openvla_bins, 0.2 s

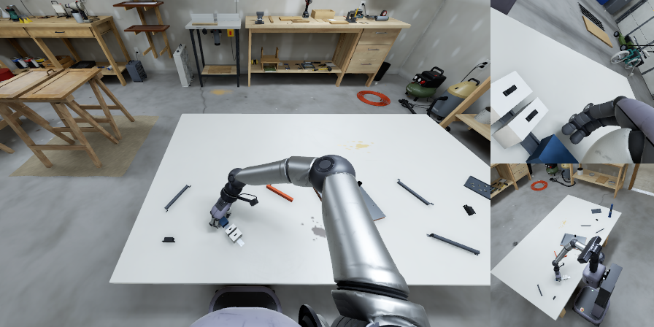R -86 220 659, 0 64 77, -73 52 -44, 35, tips 13 18 104, 20 65 105, 5 66 105, -9 34 54. Base. Head 0 50. Camera 1438, 0 -65 -76

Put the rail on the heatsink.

128 132 132 128 128 128 123 128 116 130 129 133 129 128 132 129 128 128 130 128 128 128 128 128
